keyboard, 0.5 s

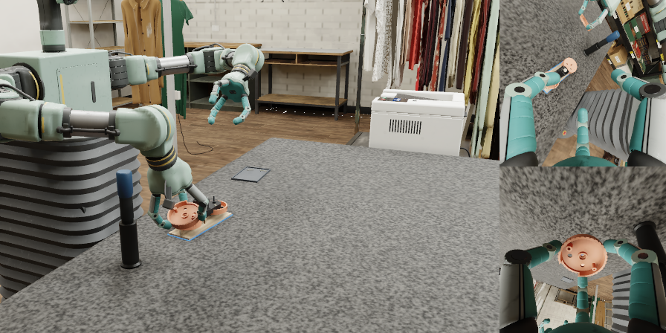R -145 417 1009, 18 89 41, -91 0 42, 69, tips 0 -43 146, 38 21 146, -36 20 146. L -82 273 1382, -33 58 -74, -35 -81 -48, 84, tips 0 56 147, 41 -24 146, -40 -23 146. Base. Camera 555, 0 30 96, 100 0 0

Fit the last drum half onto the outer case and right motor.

R> a6 r73 w76 i21 q15 l27 x15 L> a29 r7 s94 k16 q4 j24 z8 thumb 0 0 -1 index 8 -5 0 middle -8 -4 1
